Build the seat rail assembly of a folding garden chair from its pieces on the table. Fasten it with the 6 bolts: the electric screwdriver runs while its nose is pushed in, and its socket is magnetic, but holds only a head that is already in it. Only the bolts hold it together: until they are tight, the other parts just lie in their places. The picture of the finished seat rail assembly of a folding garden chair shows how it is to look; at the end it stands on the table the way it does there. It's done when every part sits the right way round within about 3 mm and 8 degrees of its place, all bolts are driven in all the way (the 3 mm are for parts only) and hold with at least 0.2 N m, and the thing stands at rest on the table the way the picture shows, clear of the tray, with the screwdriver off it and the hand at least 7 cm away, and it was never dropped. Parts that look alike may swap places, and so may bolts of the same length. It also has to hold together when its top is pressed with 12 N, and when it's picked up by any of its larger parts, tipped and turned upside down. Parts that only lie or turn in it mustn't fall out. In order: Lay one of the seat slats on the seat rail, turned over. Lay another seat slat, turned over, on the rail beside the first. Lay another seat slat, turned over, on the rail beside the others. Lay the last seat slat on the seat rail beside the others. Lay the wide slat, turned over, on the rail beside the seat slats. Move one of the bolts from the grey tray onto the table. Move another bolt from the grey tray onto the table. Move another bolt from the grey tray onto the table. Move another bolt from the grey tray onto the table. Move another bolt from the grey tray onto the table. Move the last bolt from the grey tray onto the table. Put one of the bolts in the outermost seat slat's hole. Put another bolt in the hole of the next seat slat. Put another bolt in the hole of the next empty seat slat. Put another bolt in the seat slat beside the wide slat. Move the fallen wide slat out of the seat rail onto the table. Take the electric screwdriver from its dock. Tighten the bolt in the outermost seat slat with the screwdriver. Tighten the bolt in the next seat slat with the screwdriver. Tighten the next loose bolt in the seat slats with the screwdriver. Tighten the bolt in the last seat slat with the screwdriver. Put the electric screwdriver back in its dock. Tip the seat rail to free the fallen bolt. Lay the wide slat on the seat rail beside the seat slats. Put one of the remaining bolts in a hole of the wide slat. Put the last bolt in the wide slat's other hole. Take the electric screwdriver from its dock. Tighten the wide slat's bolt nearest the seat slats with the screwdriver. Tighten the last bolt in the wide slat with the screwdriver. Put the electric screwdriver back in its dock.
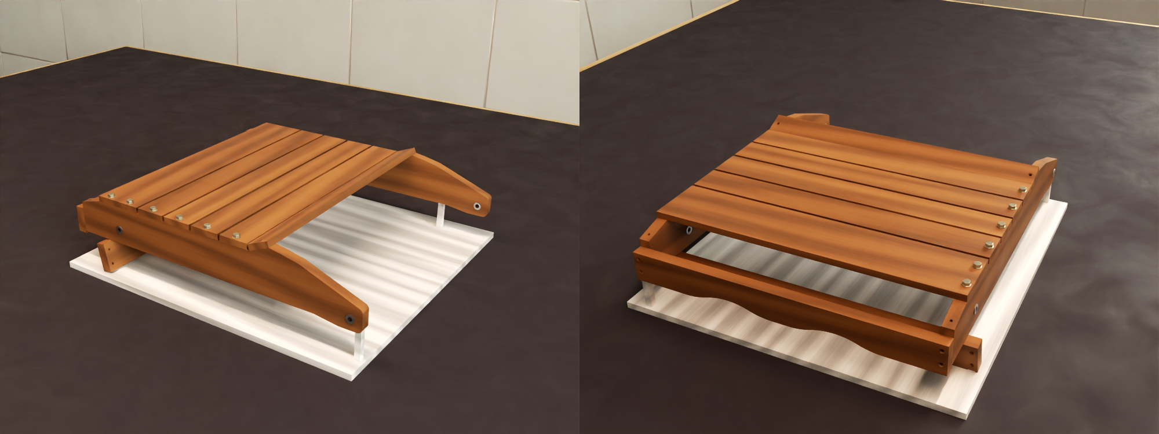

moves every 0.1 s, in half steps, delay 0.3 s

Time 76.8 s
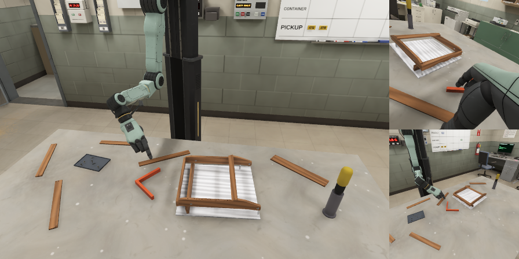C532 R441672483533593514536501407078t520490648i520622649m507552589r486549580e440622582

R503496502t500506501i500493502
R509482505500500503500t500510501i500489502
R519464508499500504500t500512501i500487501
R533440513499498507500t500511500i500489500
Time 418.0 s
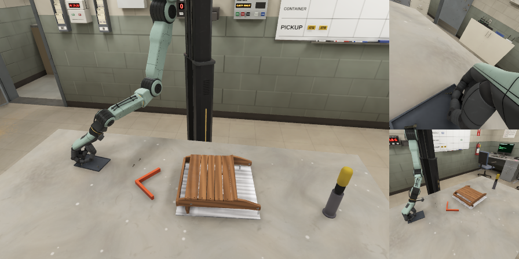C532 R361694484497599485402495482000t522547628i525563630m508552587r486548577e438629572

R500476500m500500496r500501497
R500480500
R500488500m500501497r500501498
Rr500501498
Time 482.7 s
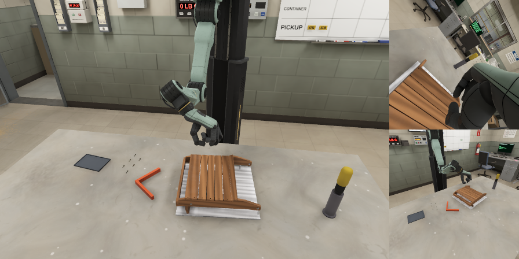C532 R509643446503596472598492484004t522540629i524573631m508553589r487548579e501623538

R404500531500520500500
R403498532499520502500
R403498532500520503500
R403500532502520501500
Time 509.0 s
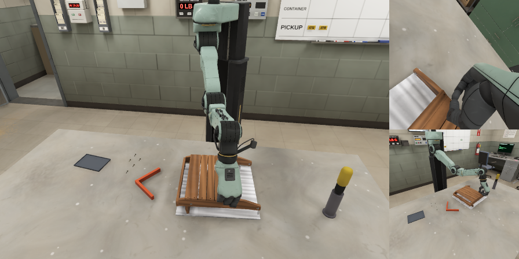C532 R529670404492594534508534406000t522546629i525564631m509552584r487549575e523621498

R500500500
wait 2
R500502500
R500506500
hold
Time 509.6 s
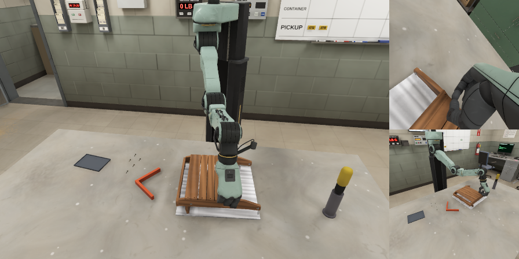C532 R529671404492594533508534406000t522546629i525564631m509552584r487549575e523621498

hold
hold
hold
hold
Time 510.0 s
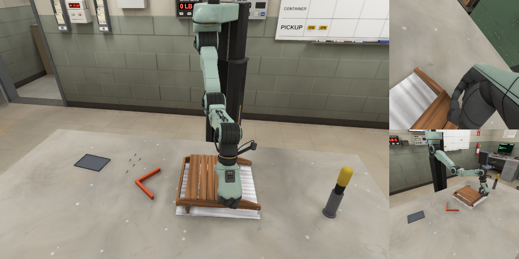C532 R529671404492594533508534406000t522546629i525564631m509552584r487549575e523621498

R500502500
hold
R499502502
hold
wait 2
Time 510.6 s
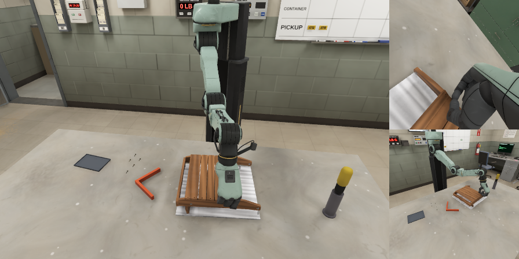C532 R529672404492594533508534406000t522546629i525564631m509552584r487549575e523621498

Rt501501499
R500500500
Rt500501500
Rt499500500i500501500
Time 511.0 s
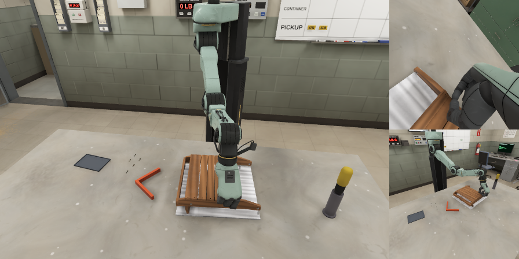C532 R529672404492594533508534406000t522546629i525564631m509552584r487549575e523622498

Rt500499500
Rt500498500
Rt500495500i499505500m500500502r500500502
Rt500494500i499507500m500500503r500499503
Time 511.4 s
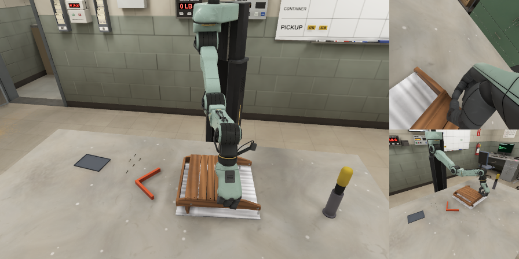C532 R529672404492594533508534406000t522546629i525565631m509552584r487549575e523622498

Rt500496500i499506500r500499503
Rm499500503r500500502
Rr500500502
hold
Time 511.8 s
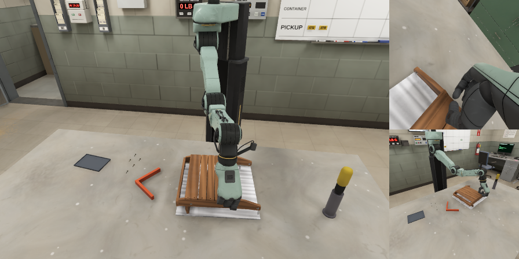C532 R529672404492594533508534406002t522541629i524571631m509552587r487548577e523622498

hold
hold
hold
hold
hold
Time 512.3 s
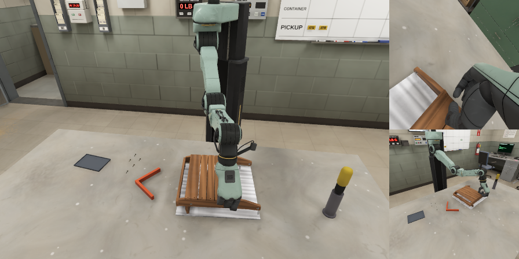C532 R529672404492594533508534406003t522540629i524572631m508552589r487548580e523622498

hold
hold
hold
hold
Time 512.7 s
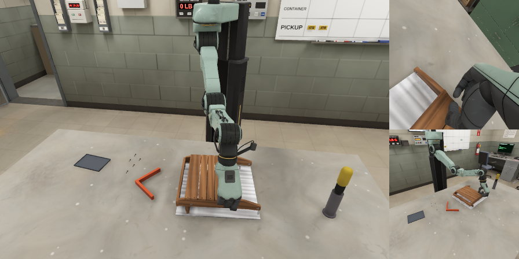C532 R529672404492594533508534406003t522540629i524572631m508552589r487548580e523622498

hold
hold
hold
hold
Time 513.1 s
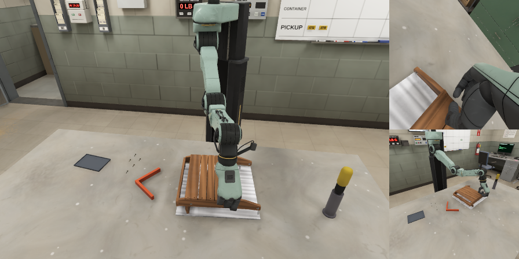C532 R529672404492594533508534406003t522540629i524572631m508552589r487548580e523622498

hold
hold
hold
hold
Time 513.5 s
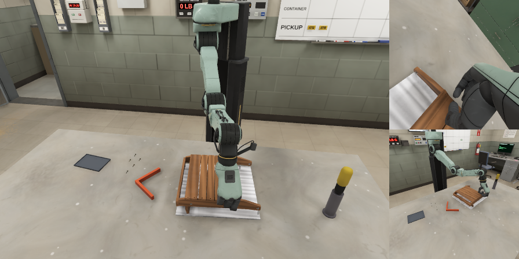C532 R529672404492594533508534406003t522540629i524572631m508552589r487548580e523622498

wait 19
R499494502
R496480502497498500500
R483472509497496500500
R454472525494494501500
R432478537493490499500
R418482545492488501500m500500501
R411486547492486501500
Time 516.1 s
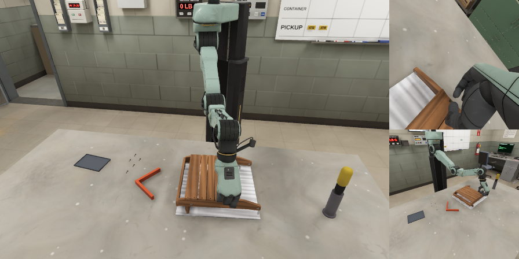C532 R527668405491594532509533406003t522540629i524572631m508552589r487548580e522623499

R409492550492486501500
R406496550492486501500
R406498550493486502500
R409498550492486501500
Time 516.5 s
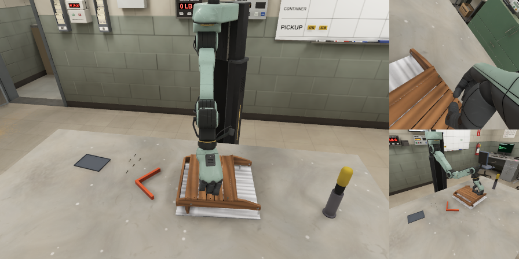C532 R512664413489596525516526405003t522540629i524573631m508552589r487548580e513635508

R409498550492486501500
R409500550490486503500
R409500550490486503500
R409500550492488501500
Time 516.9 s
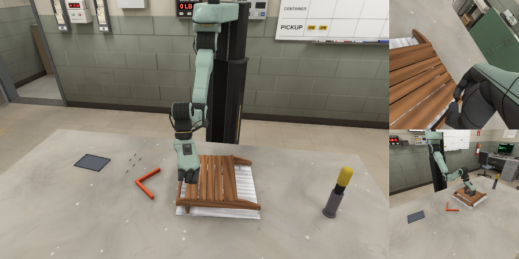C532 R492663423486598515527519405003t522540629i524573631m508552590r487548580e502644518

R407498549492488501500
R406500550492486501500
R407502549490486503500
R409506550490486503500
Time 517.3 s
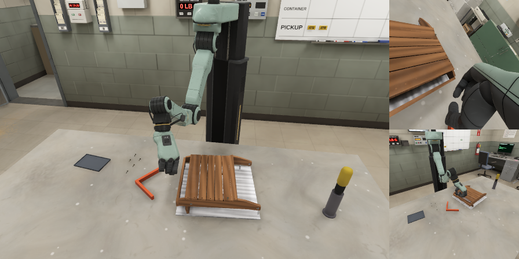C532 R469663435483599504538510408003t522540629i524573631m508552590r487548580e492649527

R410512548492488501500
R411522547490488500500
R415534545490488500500
R418544542492488501500
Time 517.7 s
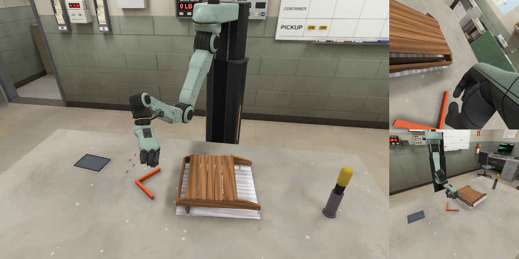C532 R451663445482598495546504412003t522540629i524573631m508552590r487548580e482651535

R425556540492488504500
R433566536492490504500
R445568530494492501500
R454560525494494501500
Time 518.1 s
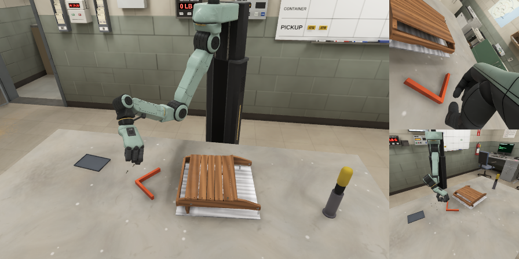C532 R429670456483597485556497417003t522540629i524573631m508552590r487548580e474652543

R469542516
R484524510499498502500
R493510505
hold
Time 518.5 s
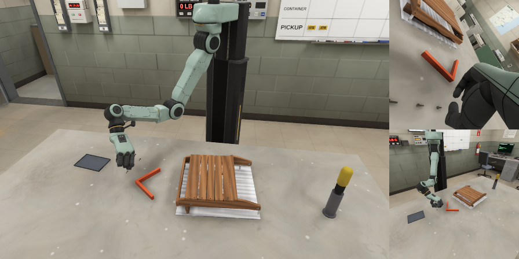C532 R416685462484596478562493422003t522540629i524573631m508552590r487548580e469652549

hold
hold
hold
hold
hold
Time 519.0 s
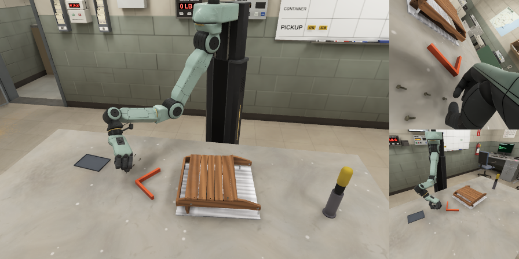C532 R414688463484596478563493422003t522540629i524573631m508552590r487548580e468652549

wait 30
R503502502500496500500
R506506505500490500500
R509514507500486500500
R511518509500484500500
R511520506500486500500
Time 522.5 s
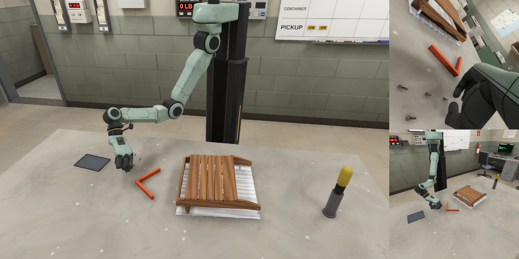C532 R415689464484596477564493424003t522540629i524573631m508552590r487548580e468652549

R506518502
R502512501
hold
hold
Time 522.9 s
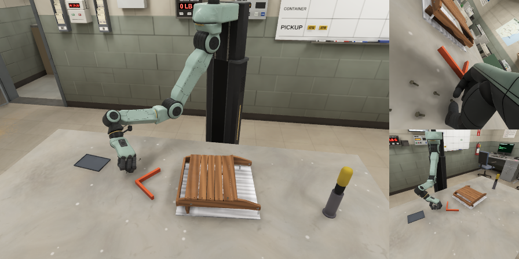C532 R417692465486596476572493430003t522540629i524573631m508552590r487548580e468652549

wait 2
Rt500501501i500498500
Rt500504500i501495500
Ri501495500
Rt500504500i501494500
Rt500503500i500495500
Rt500503500i500495500
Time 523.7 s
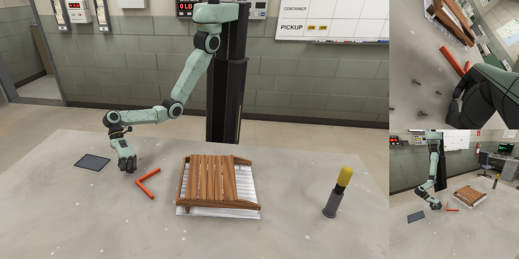C532 R417693465486596476572493431000t522542629i524570631m508552590r487548580e468652550

Rt500504500
Rt500500499i500498499
Rt501501498i501497498m500500497r500501497
Rm500499496r500500496
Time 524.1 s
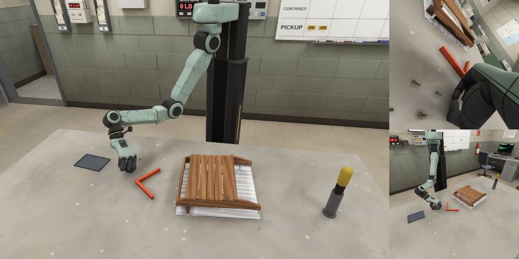C532 R417693465486596476572493431000t522545629i525565631m508552590r487548580e468652549

Rt501503499i501496499m500500496
Ri500497499m500500496r500500497
Rr500501497
Rt500503499m500500497
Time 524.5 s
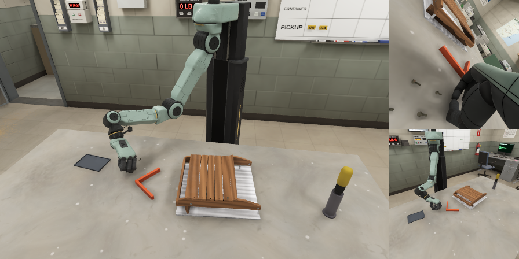C532 R417693465486596476572493431000t523545628i525565631m508552587r487549577e468652549

Rm500501498r500501498
Rm500501498
R500500500
R500496500
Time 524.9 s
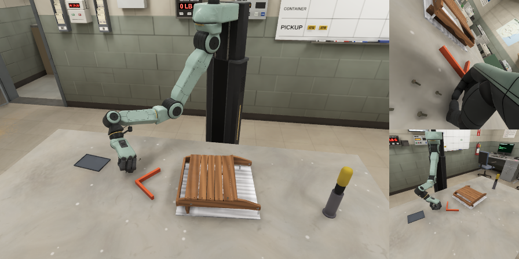C532 R417693465486596476572493431000t522545629i525564631m508552583r487549573e468652550

R500492500t500504498
R500490500
R498490499
R498490499
R500492500
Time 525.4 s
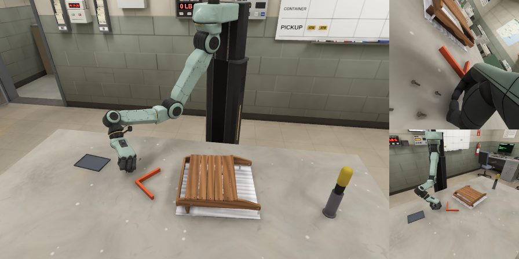C532 R417692465486596476572493431000t522545629i525564631m508553581r487550572e468652550

R500494500
hold
hold
hold
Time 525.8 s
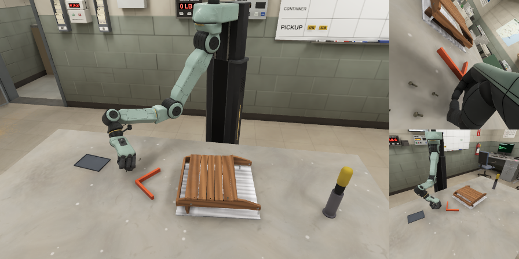C532 R417690465486596476572493431000t522546629i525564631m508553581r487550572e468651549

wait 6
R501498498t501502499
R507488495
R515476491503502500500i500498499m500500501
R529456483504504501500r500500501
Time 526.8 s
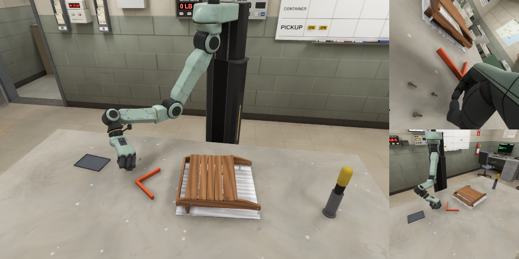C532 R417690465486596476572493431000t522546629i525564631m508553581r487550572e467651549

R542434473504506501500m500500502
R556428465507508501500
R564432462510508500500r500499501
R572444455510508500500i500499499m500500501
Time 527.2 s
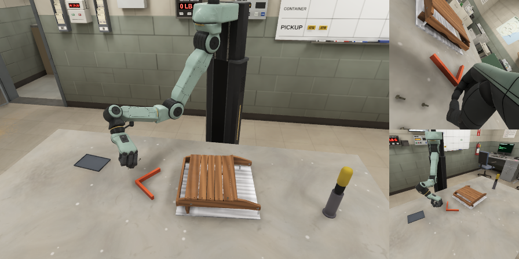C532 R421682462485596478570494429000t522546629i525564631m508553582r487550573e469652548

R578456450510510500500t500501499r500500501
R585470448511510499500m500500501r500500501
R587480446511510499500
R588490445510512500500i500499500
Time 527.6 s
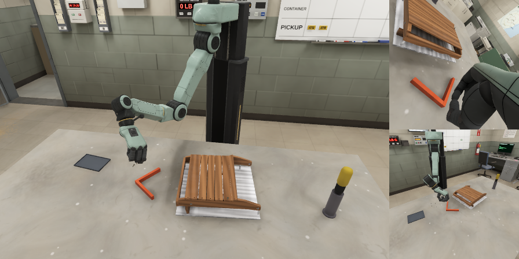C532 R436669453483598486565500424000t522546629i525564631m508553583r487549574e474651541

R588496445510512500500
R588500445510510500500
R588500445510510500500
R588500445510512500500
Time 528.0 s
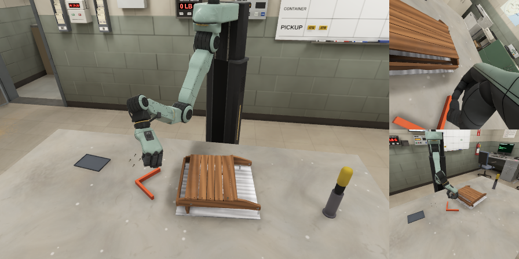C532 R455665442482598497558508419000t522546628i525564631m508553584r487549575e482649532

R587498446510512500500
R587498446510510500500m500500501
R587500446510510500500
R588500445509512502500
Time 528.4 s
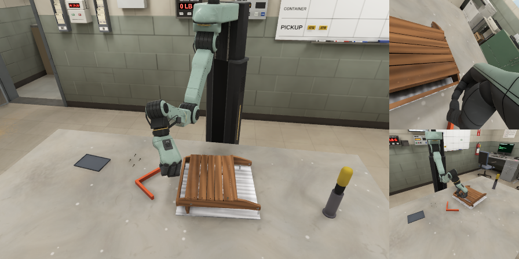C532 R475665430482598507551515415000t522546628i525564631m508553584r487549575e492646522

R587502446509512502500
R587504446510512500500
R585506445510510500500
R577508452509510502500
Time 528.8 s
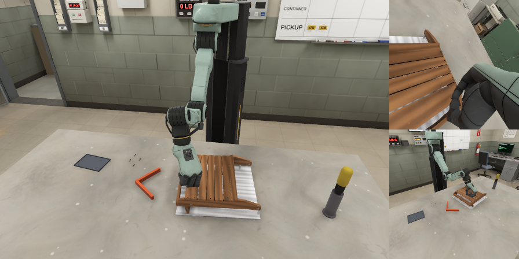C532 R492665420482597516544523413000t522546628i525564631m508552585r487549575e502638512

R568508460507508501500
R549506470503506500500
R531504481500504500500
R515502491500502500500
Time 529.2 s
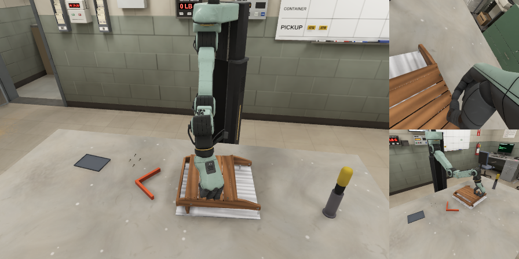C532 R513667408483595528535532412000t522546628i525564631m508552585r487549575e512626501

hold
hold
hold
hold
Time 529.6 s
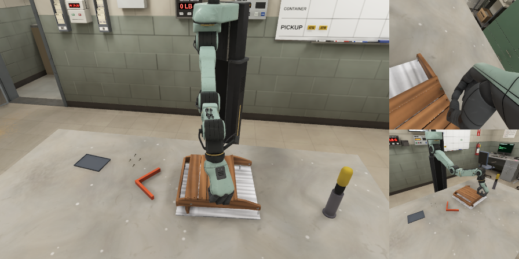C532 R519667404483594530532534412000t522546628i525564631m508552585r487549575e516619497

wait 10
R500500500
hold
hold
Ri500498499
hold
hold
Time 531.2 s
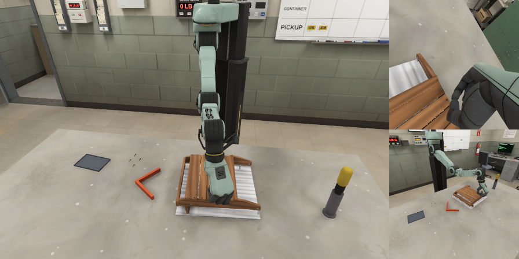C532 R519668404484594530533534412000t522546628i525564631m508552585r487549575e516620497

hold
hold
hold
hold
hold
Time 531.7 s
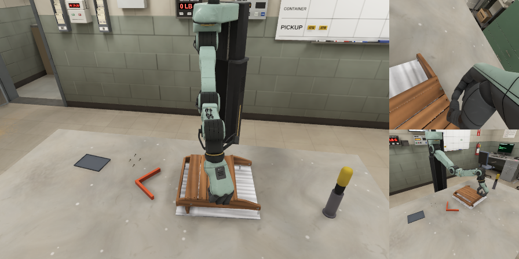C532 R519668404484594530533534412000t522546628i525564631m508552585r487549575e516620497

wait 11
R502502501
R506506502
R510508503
R509508502
R506508502
R502506501
R500504500
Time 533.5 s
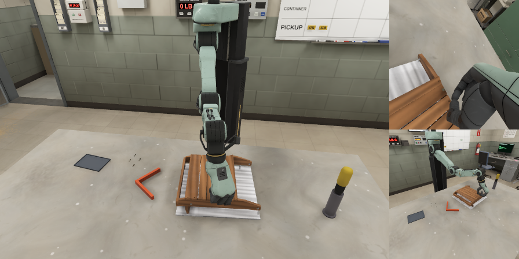C532 R520669404484594530533534412000t522546628i525564631m508552585r487549575e517621498

hold
hold
hold
hold
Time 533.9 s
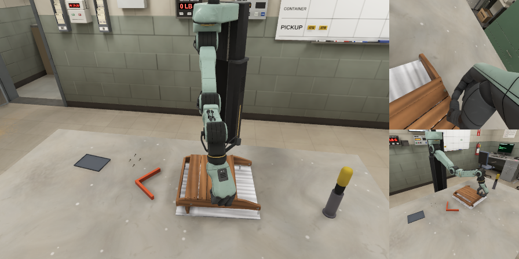C532 R521670405484594530533534412000t522546628i525564631m508552585r487549575e517621498

hold
R500504500
R499508502
R499506502
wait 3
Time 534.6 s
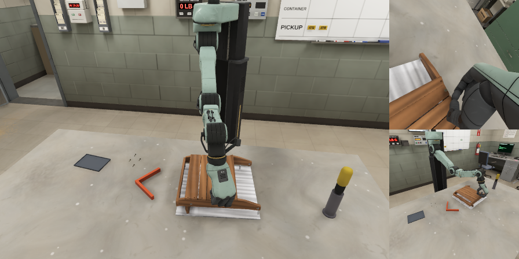C532 R521671405484594530533534412000t522546628i525564631m508552585r487549575e517622498

hold
R500502500
R500504500
hold
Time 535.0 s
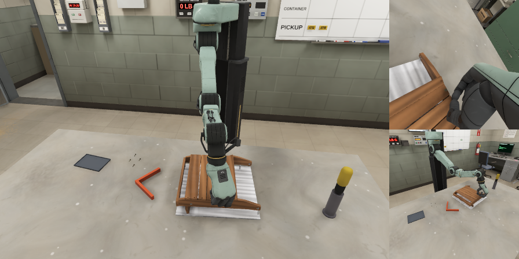C532 R521672405484594530533534412000t522546628i525564631m508552585r487549575e517622498

Ri500499500
hold
hold
hold
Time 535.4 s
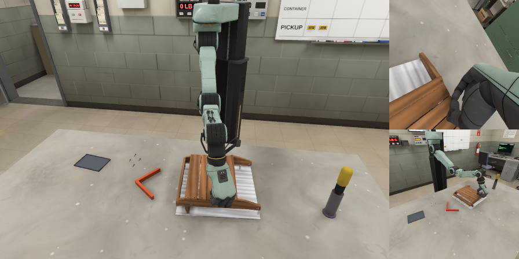C532 R521672405484594530533534412000t522545628i525563630m508552585r487549575e517622498

hold
Rt500501500i500499500
Rt500499500i500501500
hold
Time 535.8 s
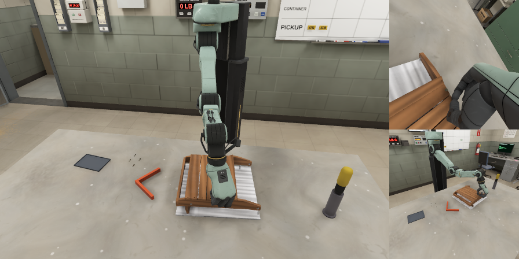C532 R521672405484594530533534412000t522545628i525564631m508552585r487549575e517622498

Rt500498500i500502500
Rt500496500i499506500m500500502r500500502
Rt500494500i499508500m500500503r500499503
Rt500496500m500500503r500499504
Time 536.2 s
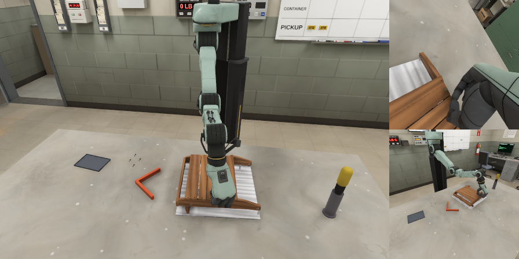C532 R521672405484594530533534412000t522545628i525564631m508553585r487549575e517622498

Rt500499500m500500503
hold
hold
hold
